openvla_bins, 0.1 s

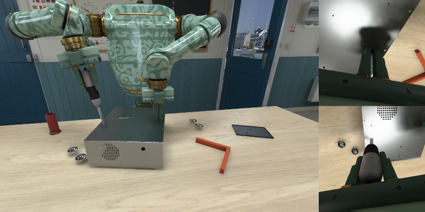R -229 -63 499, 18 92 36, 97 -22 7, 31. L -5 47 577, 1 94 35, 99 -6 14, 6. Base. Camera 364, -1 -94 -35

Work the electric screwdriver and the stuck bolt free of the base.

127 129 128 129 128 124 49 128 128 128 128 128 128 7 128 128 128
